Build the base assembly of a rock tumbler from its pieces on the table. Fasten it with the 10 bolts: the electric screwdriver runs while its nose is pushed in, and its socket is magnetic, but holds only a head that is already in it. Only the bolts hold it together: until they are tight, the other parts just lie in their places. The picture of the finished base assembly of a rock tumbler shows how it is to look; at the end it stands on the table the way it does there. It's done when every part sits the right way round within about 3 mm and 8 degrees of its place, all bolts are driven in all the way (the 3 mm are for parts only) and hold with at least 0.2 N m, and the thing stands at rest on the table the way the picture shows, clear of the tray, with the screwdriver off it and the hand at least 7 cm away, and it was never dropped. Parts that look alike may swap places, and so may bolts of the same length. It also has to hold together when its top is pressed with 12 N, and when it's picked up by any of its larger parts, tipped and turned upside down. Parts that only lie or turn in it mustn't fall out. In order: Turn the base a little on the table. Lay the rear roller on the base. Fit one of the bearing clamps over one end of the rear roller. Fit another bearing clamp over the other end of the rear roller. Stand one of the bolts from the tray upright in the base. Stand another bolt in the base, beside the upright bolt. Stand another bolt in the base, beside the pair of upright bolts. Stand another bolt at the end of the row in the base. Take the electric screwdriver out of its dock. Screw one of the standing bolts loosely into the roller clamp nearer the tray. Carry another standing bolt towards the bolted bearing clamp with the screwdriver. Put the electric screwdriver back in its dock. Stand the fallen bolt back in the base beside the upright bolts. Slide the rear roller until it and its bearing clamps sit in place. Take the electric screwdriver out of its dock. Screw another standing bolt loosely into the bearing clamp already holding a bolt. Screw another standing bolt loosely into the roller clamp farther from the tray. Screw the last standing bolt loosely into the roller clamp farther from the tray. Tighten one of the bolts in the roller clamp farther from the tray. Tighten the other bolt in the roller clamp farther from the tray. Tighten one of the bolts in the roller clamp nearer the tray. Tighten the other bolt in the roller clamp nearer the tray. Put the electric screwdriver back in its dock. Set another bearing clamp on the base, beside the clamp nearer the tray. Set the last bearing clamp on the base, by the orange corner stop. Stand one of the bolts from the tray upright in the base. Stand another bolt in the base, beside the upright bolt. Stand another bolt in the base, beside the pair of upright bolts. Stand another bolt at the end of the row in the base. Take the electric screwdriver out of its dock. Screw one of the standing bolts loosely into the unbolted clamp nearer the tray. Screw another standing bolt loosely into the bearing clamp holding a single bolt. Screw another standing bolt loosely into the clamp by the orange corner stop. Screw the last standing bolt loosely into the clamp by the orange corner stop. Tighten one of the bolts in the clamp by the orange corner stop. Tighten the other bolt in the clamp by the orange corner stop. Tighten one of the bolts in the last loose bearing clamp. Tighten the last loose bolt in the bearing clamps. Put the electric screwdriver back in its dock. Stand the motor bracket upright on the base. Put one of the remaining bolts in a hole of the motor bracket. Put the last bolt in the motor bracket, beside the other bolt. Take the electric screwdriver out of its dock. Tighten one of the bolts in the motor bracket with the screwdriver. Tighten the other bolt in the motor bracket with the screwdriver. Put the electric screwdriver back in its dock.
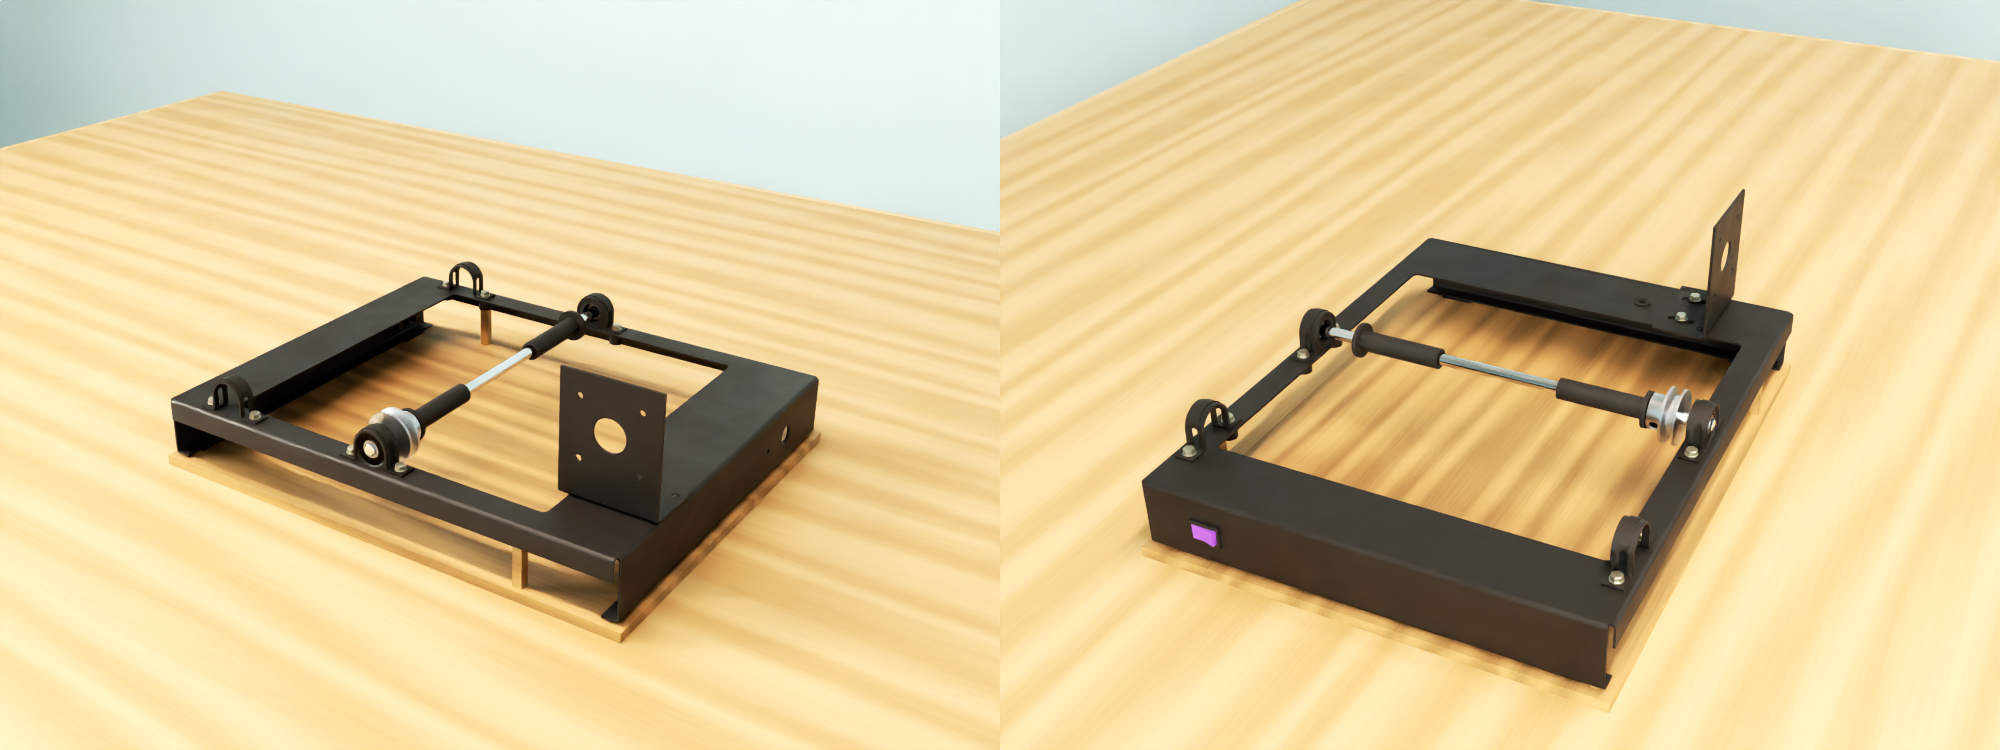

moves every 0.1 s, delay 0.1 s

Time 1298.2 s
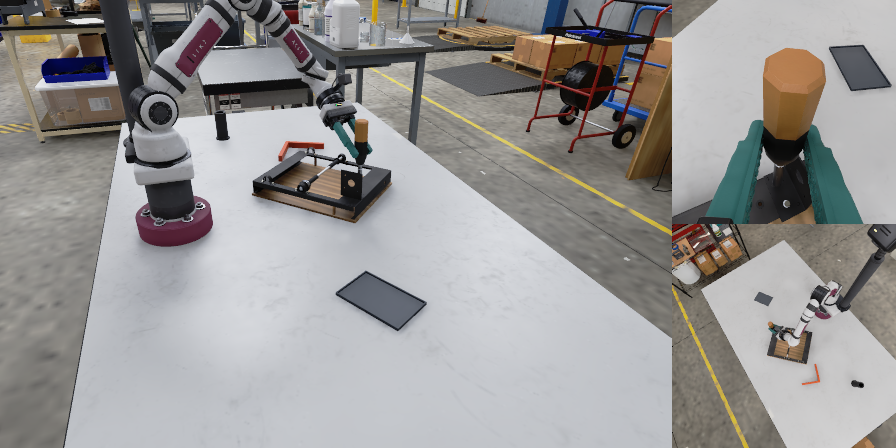C532 R516604499547555431417500444030

hold
R501500500
hold
hold
hold
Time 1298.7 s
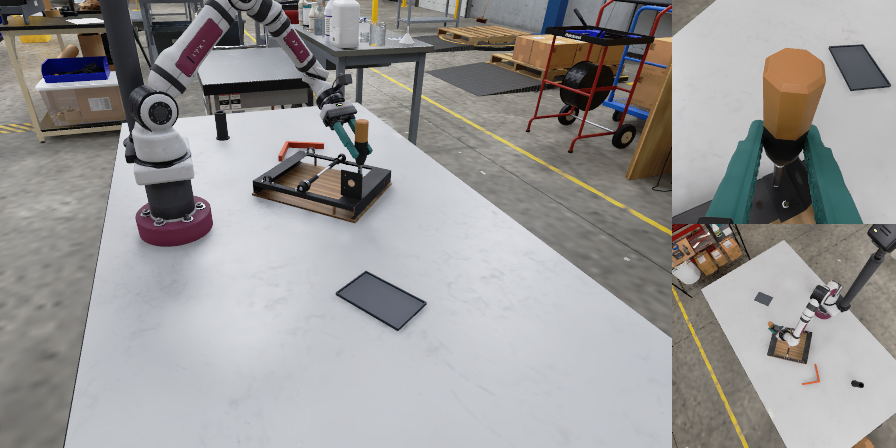C532 R516604499547555431417500444030

hold
hold
hold
R500500501
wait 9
R500499500
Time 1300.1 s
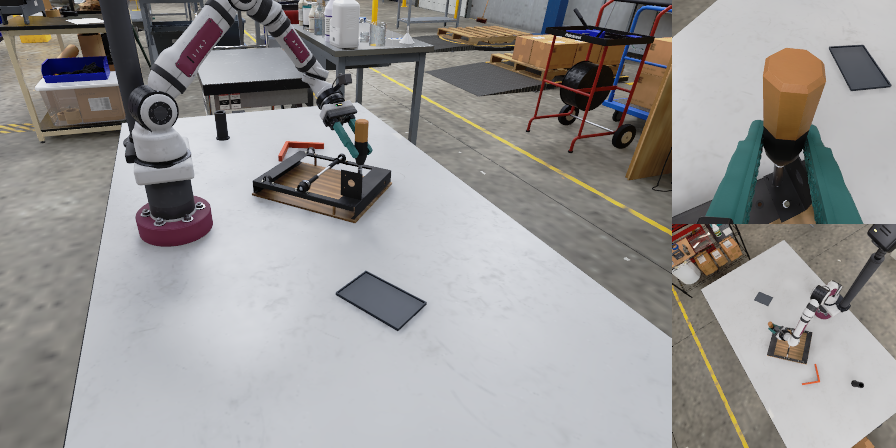C532 R516604499547555431417500444030

R500498500
R500496500
R500494500
R500491500
R500488500
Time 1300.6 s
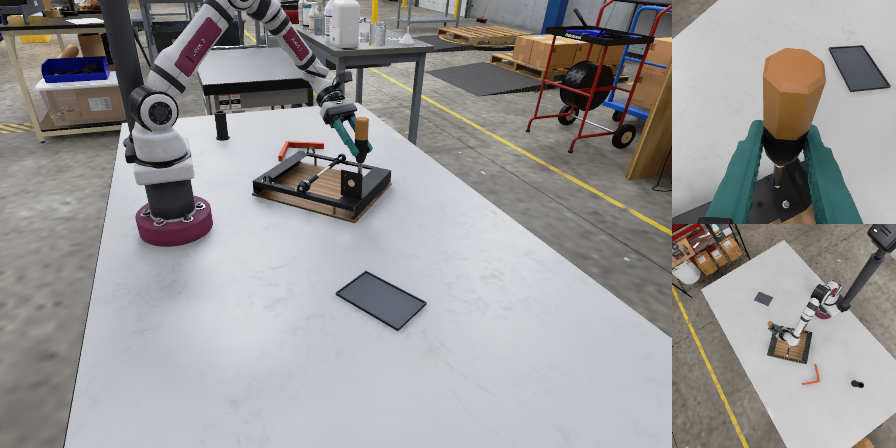C532 R516603499547556431417500444030

R500485500
R500480500
R500482500
R500490500
hold
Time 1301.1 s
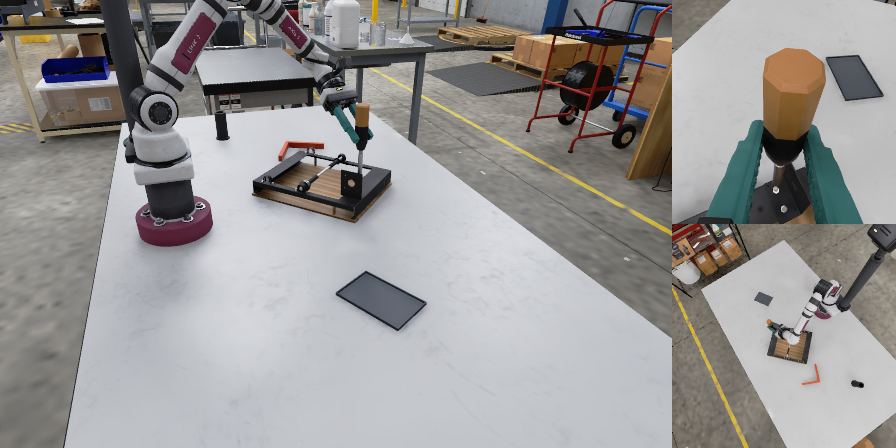C532 R516594499547556432417500444030

hold
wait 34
R500504500
R500511500
R500514500
R500513500
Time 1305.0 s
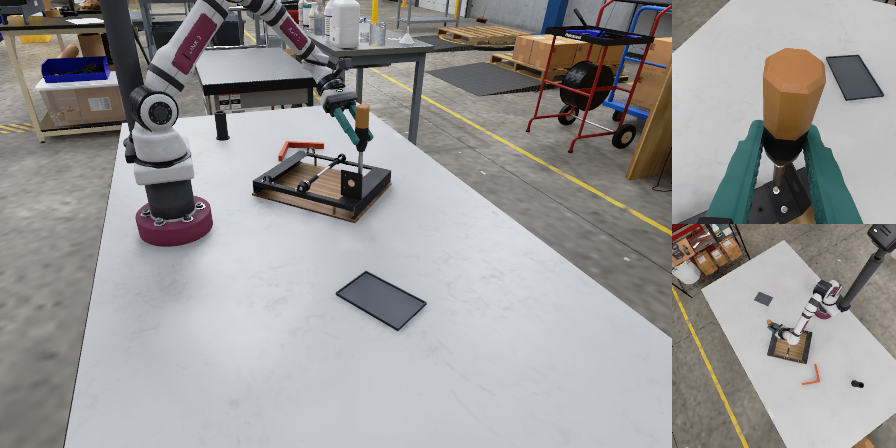C532 R516597499547555431417500444030

R499512500
R499510500
R500507501
R500505501
R500503500
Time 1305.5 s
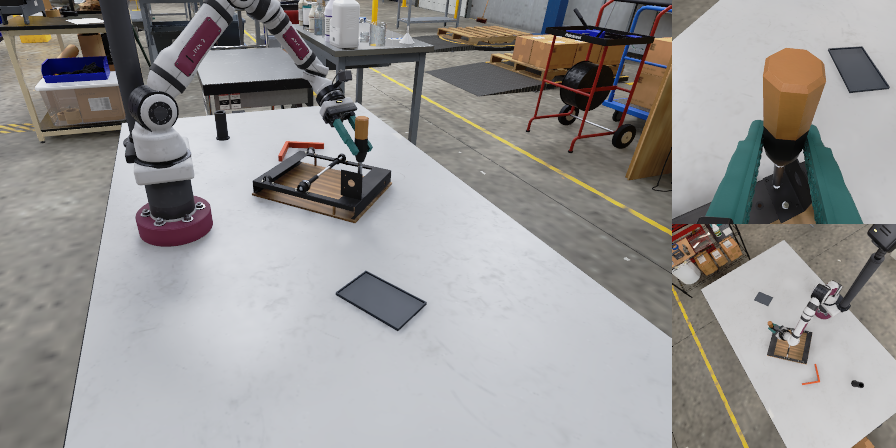C532 R516603499547555431417500444030

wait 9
R500500500
hold
R500500500
R500500500
hold
R500500500
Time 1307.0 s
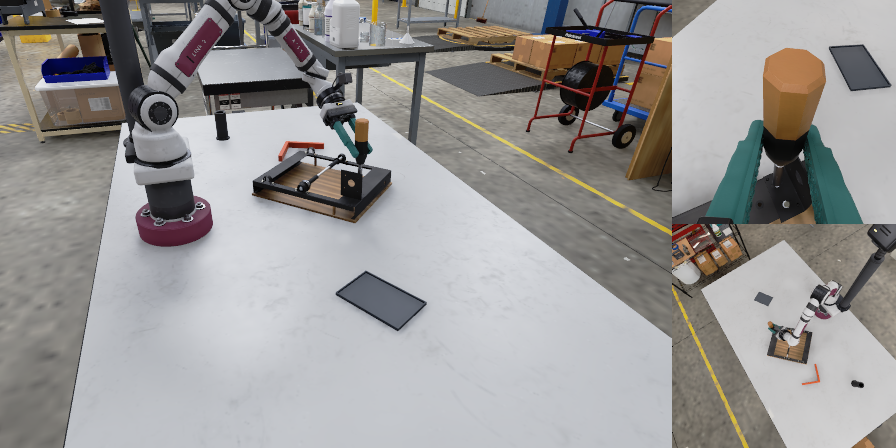C532 R516604499547556431417500444030

hold
R500501500
hold
hold
R499500501
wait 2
